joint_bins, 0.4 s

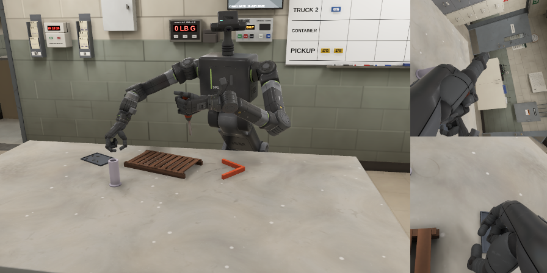R joints 58 50 -59 89 42 -65 76, 600 -309 49, 8 27 -96, 85 -53 -8, 6, tips 18 32 107, 18 62 108, 7 44 74, -10 40 66, -22 39 60. L joints 53 23 -33 90 88 -35 78, 599 -1 339, -5 -96 27, -94 13 32, 0, tips 68 -94 80, 22 -41 72, 5 -35 65, -11 -33 63, -28 -43 72. Torso joints 250. Base. Camera 1807 708 618, -86 -41 -31, -43 90 -1

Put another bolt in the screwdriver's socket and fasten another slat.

141 111 123 103 111 88 160 16 128 128 128 128 128 128 128 128 128 128 128 128 128 128 128 141 139 136 113 131 115 150 0 128 128 128 128 128 128 128 128 128 128 128 128 128 128 128 128 128 128 128
